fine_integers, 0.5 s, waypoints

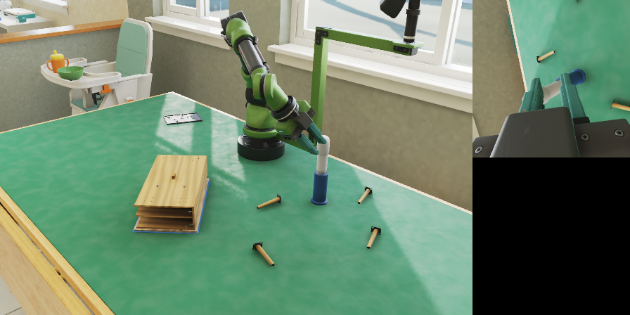R 189 402 212, -57 33 -76, 81 2 -59, 26. Camera 1105 1139 717, -59 -68 -42, -76 66 0
18878,40159,21162,-18066,-16539,2749,2592

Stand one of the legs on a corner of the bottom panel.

12903,45820,14974,-23685,-10929,9244,2592
